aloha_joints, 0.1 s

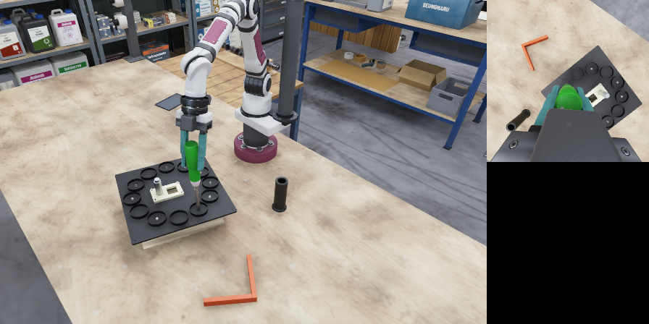R joints -24 17 94 -15 62 -22, 415 188 260, 24 14 -96, 47 -88 -1, 34. Camera 798 796 810, -54 -58 -61, -74 67 1
[-0.412, 0.301, 1.643, -0.257, 1.075, -0.382, 0.43]

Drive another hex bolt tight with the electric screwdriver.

[-0.409, 0.300, 1.639, -0.253, 1.082, -0.408, 0.30]
